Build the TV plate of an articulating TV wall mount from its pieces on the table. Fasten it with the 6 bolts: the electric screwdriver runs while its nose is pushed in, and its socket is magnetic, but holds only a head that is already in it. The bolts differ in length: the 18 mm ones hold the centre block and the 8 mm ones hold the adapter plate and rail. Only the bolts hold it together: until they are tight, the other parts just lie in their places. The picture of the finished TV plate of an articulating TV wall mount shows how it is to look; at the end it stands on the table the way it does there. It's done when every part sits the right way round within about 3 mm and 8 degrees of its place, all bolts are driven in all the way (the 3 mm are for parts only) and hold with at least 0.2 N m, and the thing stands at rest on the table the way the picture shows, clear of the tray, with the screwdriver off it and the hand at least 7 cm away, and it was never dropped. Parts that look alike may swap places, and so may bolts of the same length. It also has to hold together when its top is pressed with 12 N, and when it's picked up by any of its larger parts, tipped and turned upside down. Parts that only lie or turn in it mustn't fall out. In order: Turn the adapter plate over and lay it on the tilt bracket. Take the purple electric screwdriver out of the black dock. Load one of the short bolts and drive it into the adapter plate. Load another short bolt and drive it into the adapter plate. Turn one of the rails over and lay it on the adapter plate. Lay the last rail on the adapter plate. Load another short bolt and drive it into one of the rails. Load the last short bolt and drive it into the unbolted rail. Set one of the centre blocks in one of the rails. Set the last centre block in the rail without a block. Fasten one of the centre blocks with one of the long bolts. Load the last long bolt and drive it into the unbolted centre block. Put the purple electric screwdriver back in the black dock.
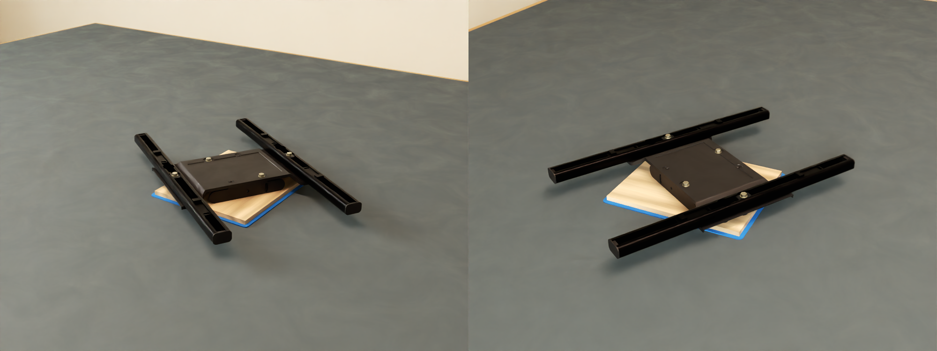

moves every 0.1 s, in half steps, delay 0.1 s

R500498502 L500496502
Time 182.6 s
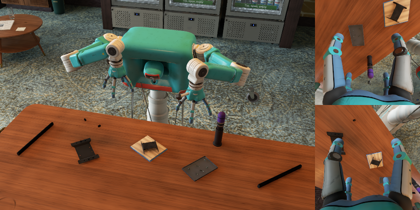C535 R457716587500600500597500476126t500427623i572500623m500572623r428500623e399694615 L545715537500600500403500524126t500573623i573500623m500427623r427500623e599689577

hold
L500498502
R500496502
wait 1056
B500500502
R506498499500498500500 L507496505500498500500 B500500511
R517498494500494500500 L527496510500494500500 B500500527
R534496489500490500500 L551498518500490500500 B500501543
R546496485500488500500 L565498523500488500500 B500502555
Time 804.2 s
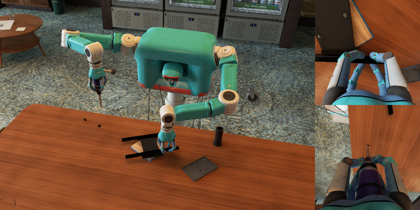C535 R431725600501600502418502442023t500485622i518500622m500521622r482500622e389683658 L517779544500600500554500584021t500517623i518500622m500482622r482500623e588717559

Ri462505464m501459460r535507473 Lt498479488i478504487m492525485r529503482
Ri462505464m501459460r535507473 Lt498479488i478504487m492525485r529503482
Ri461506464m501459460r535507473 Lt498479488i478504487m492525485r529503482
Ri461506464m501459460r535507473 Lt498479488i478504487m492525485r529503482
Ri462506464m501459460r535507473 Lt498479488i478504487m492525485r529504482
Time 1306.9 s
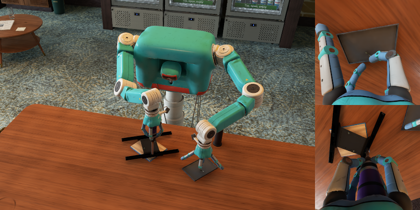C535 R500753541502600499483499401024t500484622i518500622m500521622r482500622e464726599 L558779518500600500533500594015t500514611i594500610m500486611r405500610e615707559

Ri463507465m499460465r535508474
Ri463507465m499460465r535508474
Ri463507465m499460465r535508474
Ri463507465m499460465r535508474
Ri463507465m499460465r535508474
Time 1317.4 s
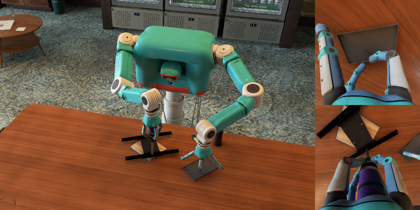C535 R500752541503600500545499411024t500484622i518500622m500521622r482500622e461723598 L558779518500600500533500594015t500514611i594500610m500486611r405500610e615707559

R500496502500494500500i463508466m499459465r535508474
R500498502500494500500i463508466m499459465r535508474
Ri463508466m499459465r535508474
R500496502500496500500i463508466m499460465r535508474
R500496502500494500500i463508466m499459465r535508474
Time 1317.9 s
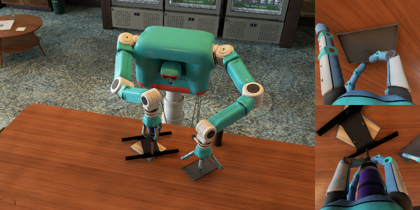C535 R500752541503600500550499413024t500484622i518500622m500521622r482500622e461723598 L558779518500600500533500594015t500514611i594500610m500486611r405500610e615707559

R500496502500494500500i463508466m499459465r535508474
R500498502500494500500i463508466m499459465r535508474
Ri463508466m499459465r535508474
R500496502500496500500i463508466m499460465r535508474
R500496502500494500500i463508466m499459465r535508474
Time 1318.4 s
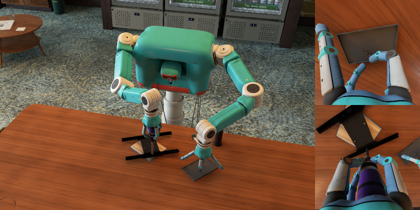C535 R499752541503600501554499416024t500484622i518500622m500521622r482500622e461722598 L558779518500600500533500594015t500514611i594500610m500486611r405500610e615707559

R500496502500494500500i463508466m499459465r535508474
Ri463508466m499459465r535508474
Ri463508466m499459465r535508474
Ri463508466m499459465r535508474
Ri463508466m499459465r535508474
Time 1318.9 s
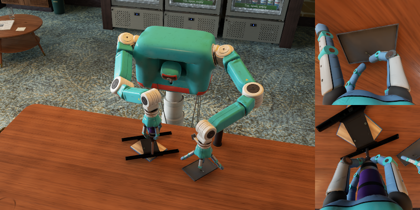C535 R499752541503600501556499417024t500484622i518500622m500521622r482500622e461722598 L558779518500600500533500594015t500514611i594500610m500486611r405500610e615707559

Ri463508466m499459465r535508474e525520508
Ri463508466m499459465r535508474
Ri463508466m499459465r535508474
Ri463508466m499459465r535508474
Ri463508466m499459465r535508474
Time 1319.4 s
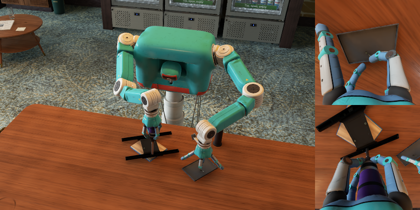C535 R499752541503600501556499417024t500484622i518500622m500521622r482500622e464725599 L558779518500600500533500594015t500514611i594500610m500486611r405500610e615707559

Ri463508466m499459465r535508474
Ri463508466m499459465r535508474
Ri463508466m499459465r535508474
Ri463508466m499459464r535508473
Ri463508466m499459464r535508473
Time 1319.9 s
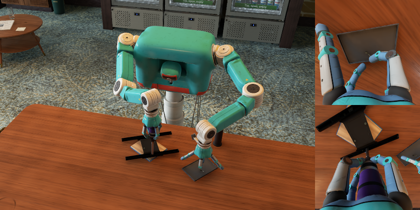C535 R499752541503600501556499417024t500484622i518500622m500521622r482500622e464725599 L558779518500600500533500594015t500514611i594500610m500486611r405500610e615707559

Ri463508466m499459465r535508474
Ri463508466m499459465r535508474
Ri463508466m499459464r535508473
Ri463508466m499459464r535508473
Ri463508466m499459464r535508473
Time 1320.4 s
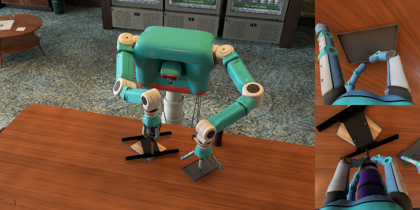C535 R499752541503600501556499417024t500484622i518500622m500521622r482500622e464725599 L558779518500600500533500594015t500514611i594500610m500486611r405500610e615707559

Ri463508466m499459464r535508473
Ri463508466m499459464r535508473
Ri463508466m499459464r535508473
Ri463508466m499459464r535508473
Ri463508466m499459464r535508473
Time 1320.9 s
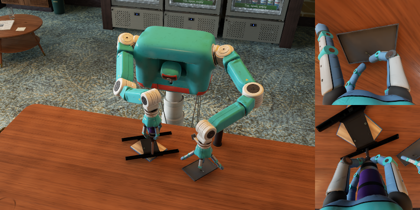C535 R499752541503600501556499417024t500484622i518500622m500521622r482500622e464725599 L558779518500600500533500594015t500514611i594500610m500486611r405500610e615707559

Ri463508466m499459464r535508473
Ri463508466m499459464r535508473
Ri463508466m499459464r535508473
Ri463508466m499459464r535508473
Ri463508466m499459464r535508473
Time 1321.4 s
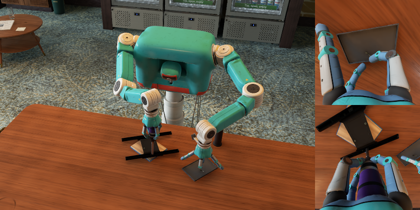C535 R499752541503600501556499417024t500484622i518500622m500521622r482500622e464725599 L558779518500600500533500594015t500514611i594500610m500486611r405500610e615707559

Ri463508466m499459464r535508473
Ri463508466m499459464r535508473
Ri463508466m499459464r535508473
Ri463508466m499459464r535508473
Ri463508466m499459464r535508473
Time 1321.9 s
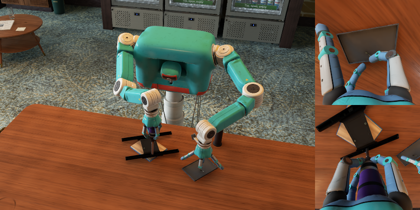C535 R499752541503600501556499417024t500484622i518500622m500521622r482500622e464725599 L558779518500600500533500594015t500514611i594500610m500486611r405500610e615707559

Ri463508466m499459464r535508473
Ri463508466m499459464r535508473
Ri463508466m499459464r535508473
Ri463508466m499459464r535508473
Ri463508466m499459464r535508473
